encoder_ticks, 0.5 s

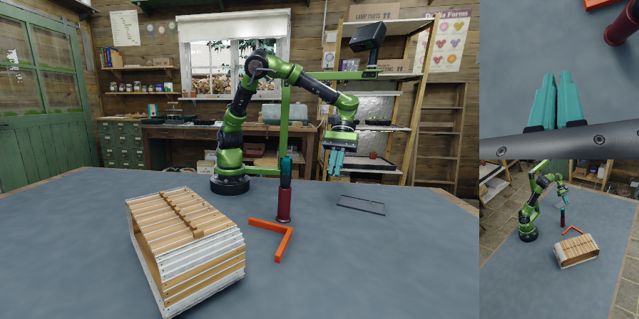R joints -37 31 52 101 -80 94 -79, 193 366 158, 44 -18 -88, -38 -92 0, 6. Camera 864 198 366, -95 -17 -26, -18 98 0
1628,2401,2641,3193,1134,3121,1148,6

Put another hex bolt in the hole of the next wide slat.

1691,2340,2546,3204,1076,3213,1129,0
